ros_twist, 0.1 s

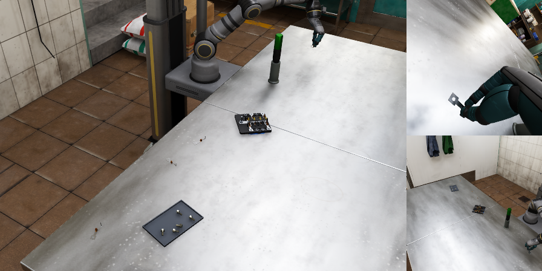R 480 279 76, -9 -7 -99, 76 -65 -2, 0, tips 13 31 105, 14 45 106, 5 37 60. Base. Camera 998 -1553 949, -41 68 -61, 85 53 1

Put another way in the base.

twist: {linear: {x: 0.041, y: -0.015, z: 0.042}, angular: {x: 0.02, y: -0.04, z: 0.50}}
gripper: {position: 0.000}
thumb: {thumb_x: 0.000, thumb_y: 0.000, thumb_z: 0.000}
index: {index_x: 0.000, index_y: 0.000, index_z: 0.000}
middle: {middle_x: 0.000, middle_y: 0.000, middle_z: 0.000}
cmd_vel: {linear: {x: 0.000, y: 0.000}, angular: {z: 0.00}}
